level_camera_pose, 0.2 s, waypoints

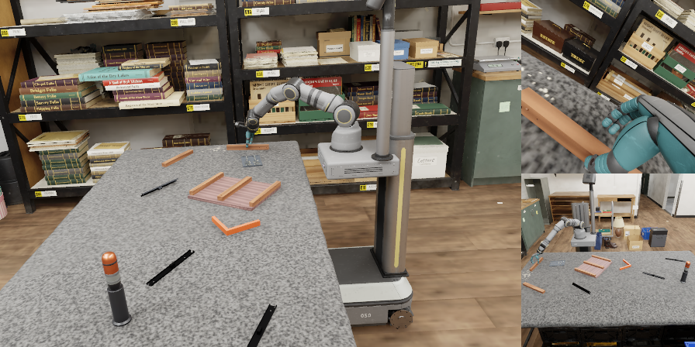R -110 716 2299, -24 97 4, 14 0 99, 42, tips 13 12 105, 18 66 105, 3 66 105. Base. Camera 743, -2 36 93, 100 6 0
R473679825476597504514500599042t500500500i500500500m500500500 B500500500

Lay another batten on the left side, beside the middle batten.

R473678827
